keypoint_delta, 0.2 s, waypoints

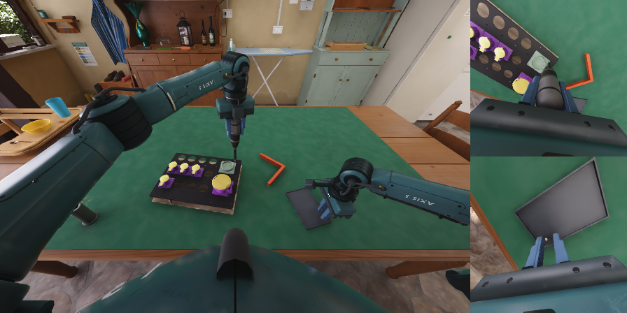R 302 509 251, 1 100 0, 4 0 100, 20. L 1 324 460, 0 100 0, 96 0 26, 35. Base. Head 0 44. Camera 539, 0 70 72, 100 0 0

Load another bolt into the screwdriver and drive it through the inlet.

R500500500500500500500500500 L501504500490501498508500504 B500500500
